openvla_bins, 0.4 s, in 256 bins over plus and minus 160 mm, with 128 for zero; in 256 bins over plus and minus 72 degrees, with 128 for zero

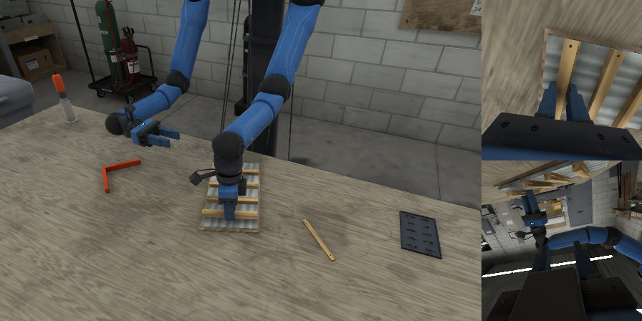R -221 -69 985, 91 25 -34, 42 -53 74, 42. L -31 147 879, 0 81 58, 6 -58 81, 21. Base. Camera 665, 1 -82 -58

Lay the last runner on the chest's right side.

128 128 128 128 128 128 114 129 133 133 128 128 128 0 128 128 128
